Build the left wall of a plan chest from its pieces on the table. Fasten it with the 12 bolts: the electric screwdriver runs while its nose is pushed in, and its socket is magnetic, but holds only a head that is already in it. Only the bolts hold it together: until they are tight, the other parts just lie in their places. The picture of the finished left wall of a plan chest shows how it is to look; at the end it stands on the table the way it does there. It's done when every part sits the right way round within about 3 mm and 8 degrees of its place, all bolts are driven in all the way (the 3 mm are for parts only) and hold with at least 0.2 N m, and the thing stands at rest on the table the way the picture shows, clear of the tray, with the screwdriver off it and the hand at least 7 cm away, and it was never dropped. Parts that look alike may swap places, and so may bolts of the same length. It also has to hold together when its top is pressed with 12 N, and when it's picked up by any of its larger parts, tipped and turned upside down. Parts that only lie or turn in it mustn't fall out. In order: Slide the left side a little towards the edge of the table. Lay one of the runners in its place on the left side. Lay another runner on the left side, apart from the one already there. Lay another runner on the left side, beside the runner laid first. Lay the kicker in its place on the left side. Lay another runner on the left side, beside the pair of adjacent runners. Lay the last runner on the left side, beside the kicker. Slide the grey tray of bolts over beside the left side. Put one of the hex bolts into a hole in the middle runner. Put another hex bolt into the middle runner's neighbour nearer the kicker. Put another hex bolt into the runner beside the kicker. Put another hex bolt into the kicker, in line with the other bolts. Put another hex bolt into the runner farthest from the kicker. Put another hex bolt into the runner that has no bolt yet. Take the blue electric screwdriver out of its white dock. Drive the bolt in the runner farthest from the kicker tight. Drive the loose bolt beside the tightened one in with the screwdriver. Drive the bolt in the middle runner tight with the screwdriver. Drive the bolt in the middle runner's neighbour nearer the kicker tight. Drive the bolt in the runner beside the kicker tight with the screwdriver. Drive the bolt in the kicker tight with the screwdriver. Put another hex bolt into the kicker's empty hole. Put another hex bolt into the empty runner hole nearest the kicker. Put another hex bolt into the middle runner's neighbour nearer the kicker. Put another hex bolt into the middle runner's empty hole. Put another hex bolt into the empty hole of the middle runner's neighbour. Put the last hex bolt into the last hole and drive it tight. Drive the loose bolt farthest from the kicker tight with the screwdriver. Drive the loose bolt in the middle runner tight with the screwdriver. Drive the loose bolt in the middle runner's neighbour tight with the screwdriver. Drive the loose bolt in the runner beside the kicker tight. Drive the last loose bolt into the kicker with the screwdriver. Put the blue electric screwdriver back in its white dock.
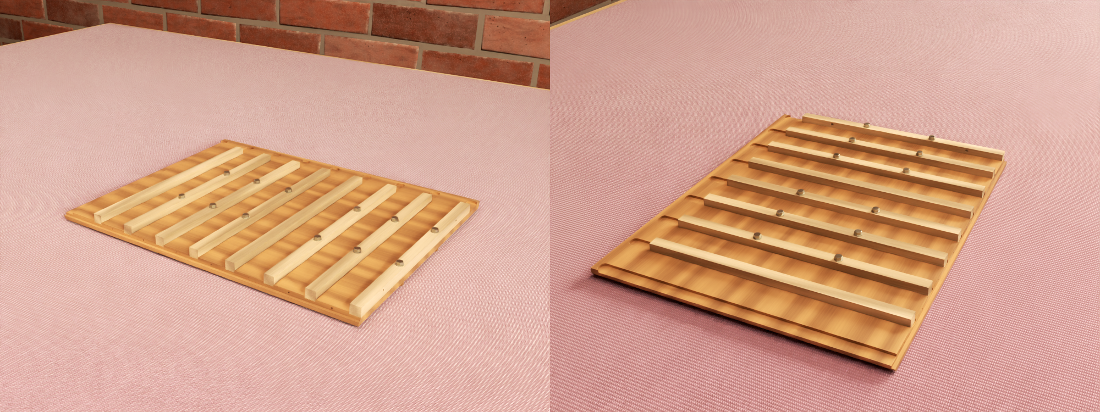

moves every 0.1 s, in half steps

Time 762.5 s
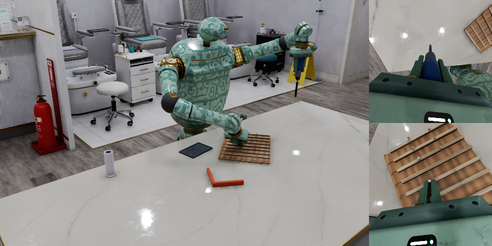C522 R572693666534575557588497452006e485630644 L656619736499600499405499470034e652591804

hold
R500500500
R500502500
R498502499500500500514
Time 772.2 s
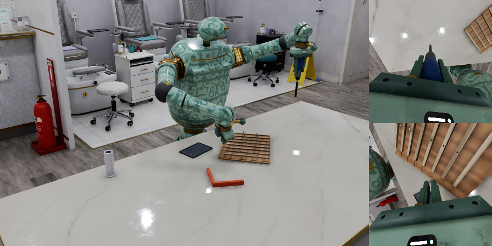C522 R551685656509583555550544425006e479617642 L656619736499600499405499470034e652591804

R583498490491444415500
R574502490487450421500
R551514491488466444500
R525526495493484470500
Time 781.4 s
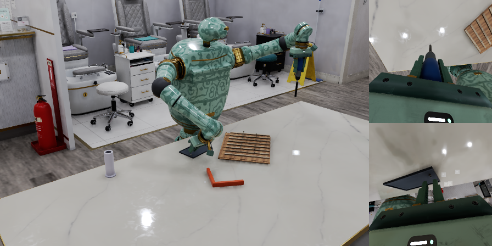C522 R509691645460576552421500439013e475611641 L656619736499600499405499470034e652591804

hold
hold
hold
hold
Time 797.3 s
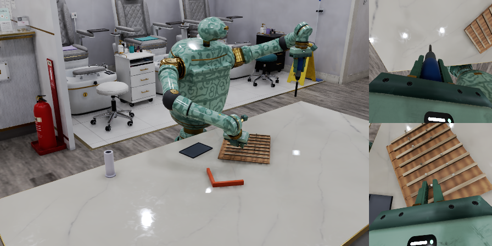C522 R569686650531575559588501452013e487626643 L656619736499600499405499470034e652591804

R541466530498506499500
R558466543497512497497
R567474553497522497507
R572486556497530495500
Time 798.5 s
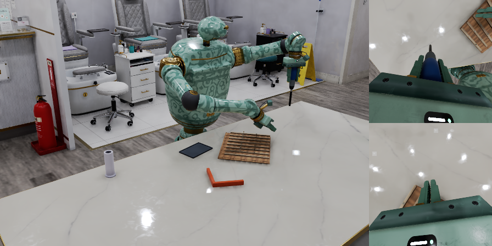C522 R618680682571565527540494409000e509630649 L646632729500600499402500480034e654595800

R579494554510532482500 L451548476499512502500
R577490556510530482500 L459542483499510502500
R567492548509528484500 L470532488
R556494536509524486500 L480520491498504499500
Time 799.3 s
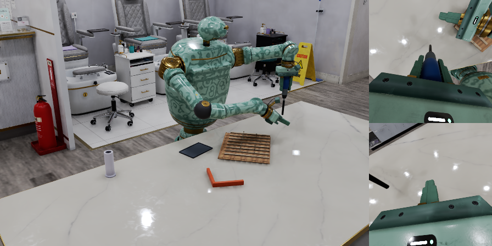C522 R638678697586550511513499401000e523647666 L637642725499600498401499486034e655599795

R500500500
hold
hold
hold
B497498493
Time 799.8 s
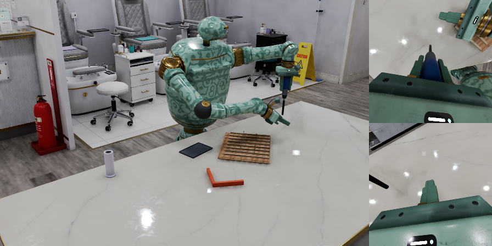C522 R638678696586550511513499401000e523647666 L637642725499600498401499486034e655600795

B490495479
B481492463
B474489448
B469487439
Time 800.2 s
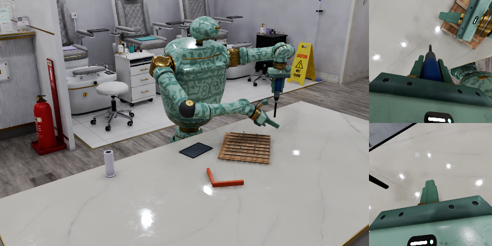C522 R618678686587550500500499400000e505647670 L621642715499600498400499499034e649600785

B467486435
B467486435
B470488440
B475490451
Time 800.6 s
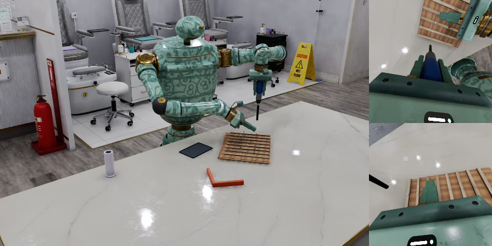C522 R587678676585550484482499402000e472647681 L595642704499600499402499518034e636599767

B482492465
B491495482
hold
hold
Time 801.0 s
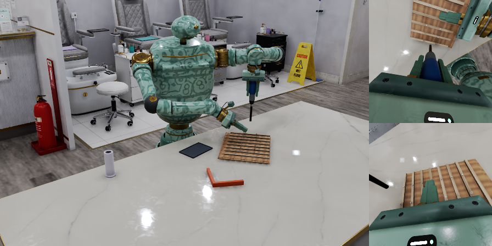C522 R579678675584550480477499403000e461647687 L589642702499600499403499522034e630599761

hold
hold
hold
hold
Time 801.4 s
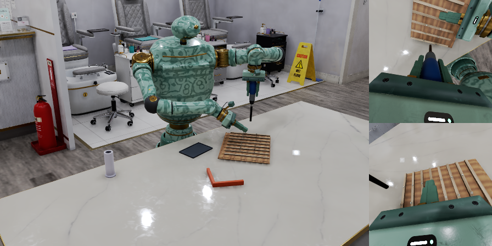C522 R580678675584550480477499403000e461647687 L589642702499600499403499522034e630600761

hold
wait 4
R499500502
R499510502
R499524504
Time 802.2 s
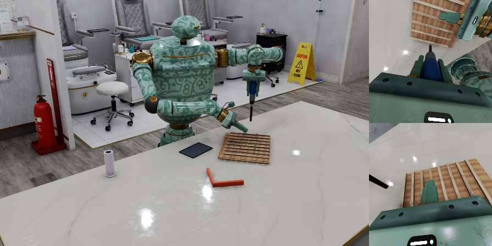C522 R580679675584550480477499403000e461648687 L589642702499600499403499522034e630600761

R501536504
R501540504
R501532503
R502520501
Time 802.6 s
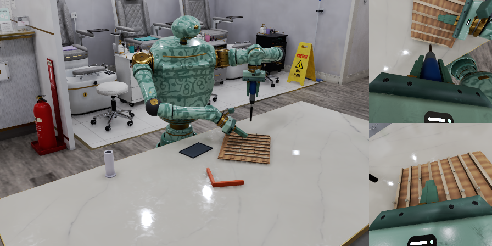C522 R580687676584550480477499403000e462652690 L589642702499600499403499522034e630600761

hold
R497502501
hold
hold
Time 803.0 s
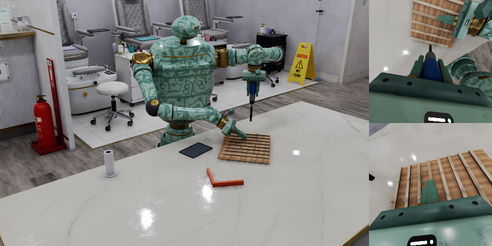C522 R580689676584550480477499403000e462653691 L589642702499600499403499522034e630600761

hold
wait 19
R499506502 L499498491
R499516502 L499500470
R499520502 L498504445
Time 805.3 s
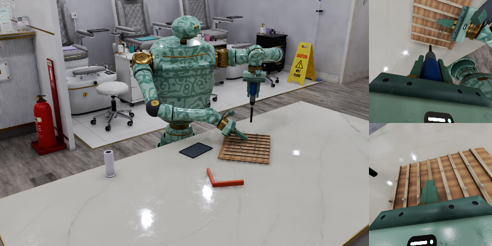C522 R580691676584550480477499403000e462653692 L589643698499600499403499522034e629600759

R499516502 L497508424
R499512502 L497510409
R499508502 L500510401
R497512501502502501500 L500508399
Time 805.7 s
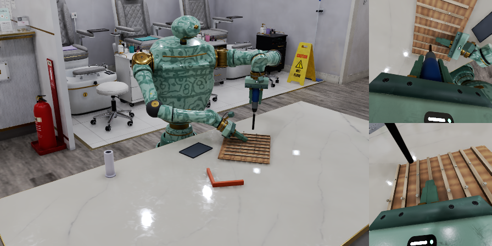C522 R580692676585549480477499403000e463655693 L588645677498600500403498522034e622601744

R498516499 L495508402
L477506407
L451506415
R496518501 L434502425
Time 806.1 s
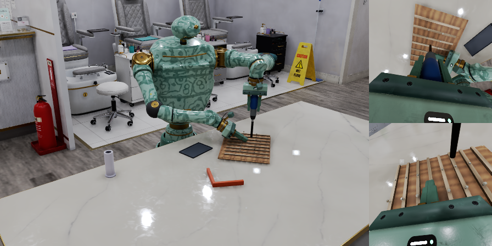C522 R580692676585548479477500403000e463656693 L581647658499600500403499522034e608602728

R496518501501500504500 L427498431
L434506444
L451526462
L472534476
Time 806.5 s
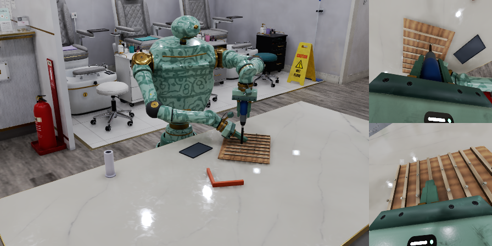C522 R580692676586548479477499403000e462656693 L569651648499600499403499522034e593603717

L488528490
L497514497
L500506500
hold
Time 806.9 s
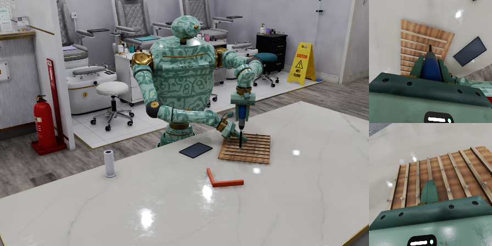C522 R580692676586548479477499403000e462656693 L568654647499600498403499522034e591606716

hold
hold
hold
hold
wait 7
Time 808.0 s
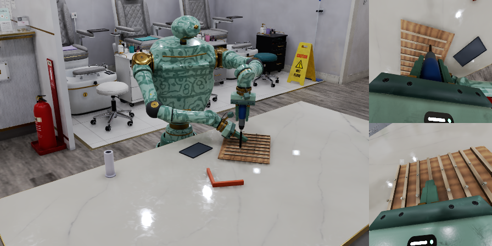C522 R580692676585548479477499403000e462656693 L568654647499600498403499522034e591606716

hold
hold
hold
hold
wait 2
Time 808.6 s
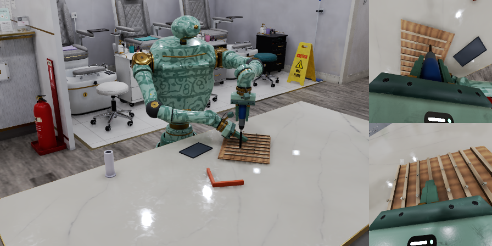C522 R580692676585548479477499403000e462656693 L568654647499600498403499522034e591606716

hold
hold
hold
hold
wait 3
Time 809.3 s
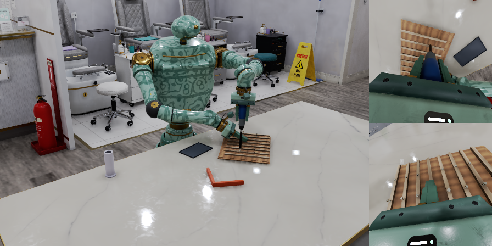C522 R580692676585548479477499403000e462656693 L568654647499600498403499522034e591606716

hold
hold
hold
hold
hold
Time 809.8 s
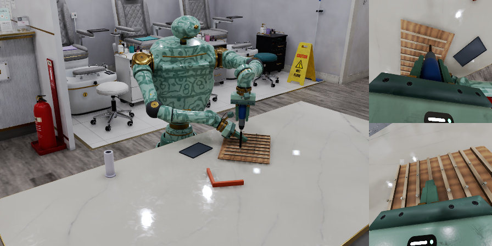C522 R580692676585548479477499403000e462656693 L568654647499600498403499522034e591606716

hold
hold
hold
hold
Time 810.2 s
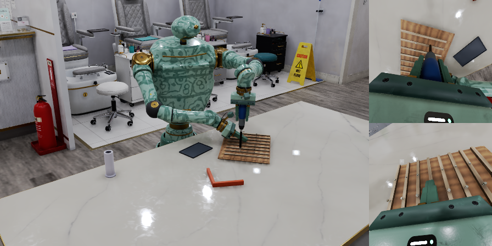C522 R580692676585548479477499403000e462656693 L568654647499600498403499522034e591606716

hold
hold
hold
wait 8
L501500503
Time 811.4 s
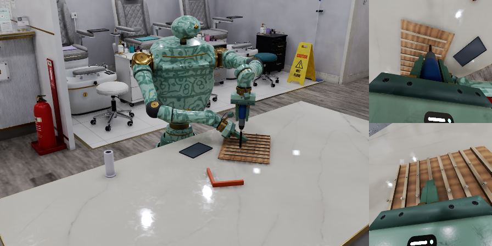C522 R580692676585548479477499403000e462656693 L568654647499600498403499522034e591606716

L503502509
L504506514
L501510511
L501510504
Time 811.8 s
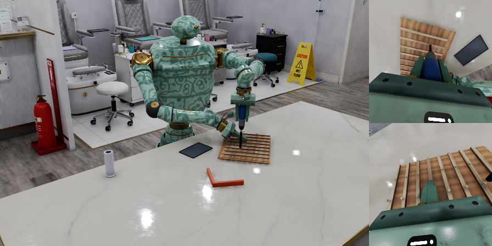C522 R580692676585548479477499403000e462656693 L568656649499600498403499522034e594607718

L500506500
hold
hold
hold
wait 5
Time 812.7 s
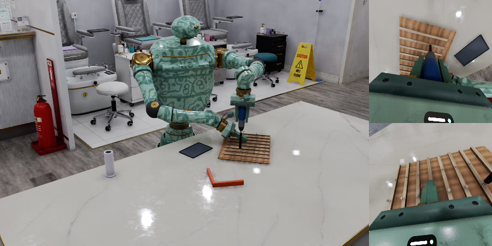C522 R580692676585548479477499403000e462656693 L568657649499600498403499522034e594607718

hold
hold
L502502501
L502506501
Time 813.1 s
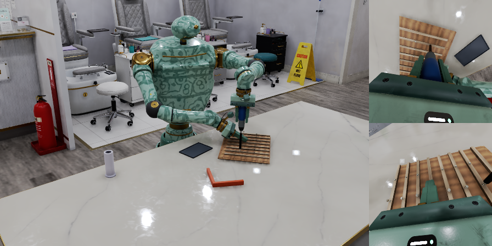C522 R580692676585548479477499403000e462656693 L568657649499600498403499522034e594607718

L500510500
L500512500
L500514500
L503516499
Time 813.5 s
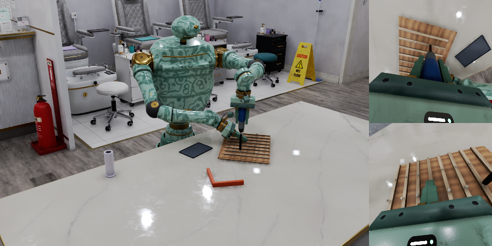C522 R580692676585548479477499403000e462656693 L568659649499600498403499522034e594609718

L500516500
L500514500
hold
L503514499
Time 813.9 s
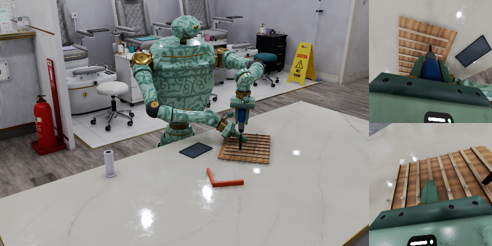C522 R580692676585548479477499403000e462656693 L568660649499600498403500522034e594609718

L503516499
L500516500
L500516500
hold
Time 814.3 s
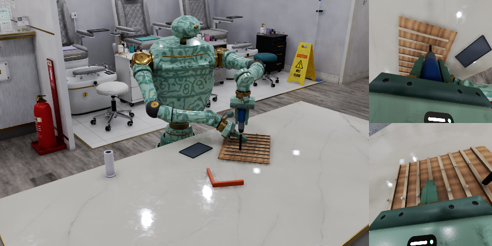C522 R580692676585548479477499403000e462656693 L568660649499600498403500522034e594609718

hold
hold
L502516501
hold
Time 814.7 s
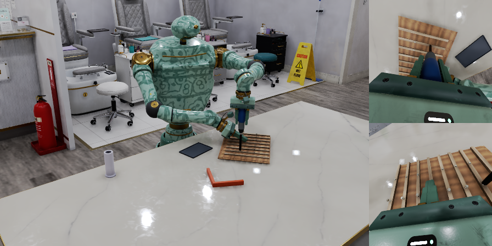C522 R580692676585548479477499403000e462656693 L568660650499600498402500522034e594609718

hold
L501516498
hold
hold
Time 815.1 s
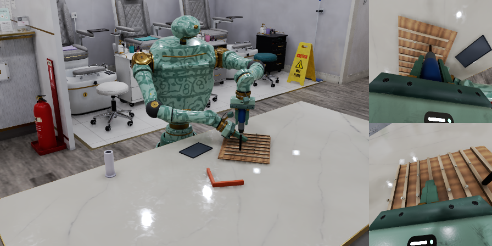C522 R580692676585548479477499403000e462656693 L568660649499600498403500522034e594609718

Le500522500
hold
L502516501
hold
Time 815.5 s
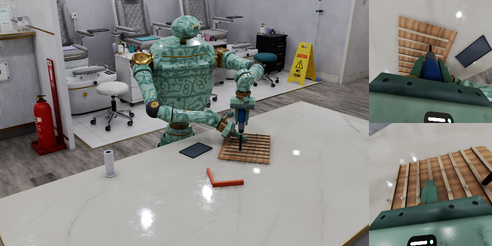C522 R580692676585548479477499403000e462656693 L568660650499600498402500522034e594611718

hold
hold
L501516498
hold
